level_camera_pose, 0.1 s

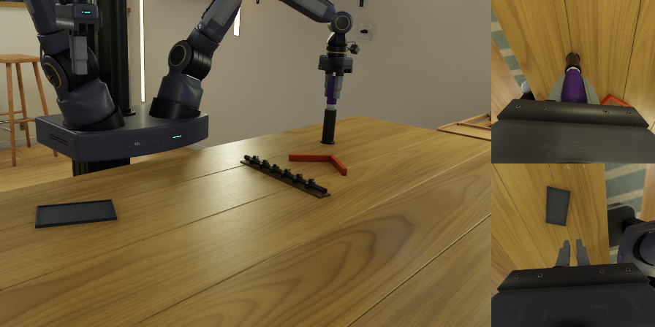R -324 116 950, 0 100 0, -60 0 80, 11. L 294 233 1537, 0 100 -1, 54 -1 -84, 31. Base. Camera 397, 1 30 95, 100 -5 0
R419529487500600500440500580011 L574558634500600499554499416031 B500500500

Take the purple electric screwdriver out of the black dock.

R419529488 L574558634500600499554499416000
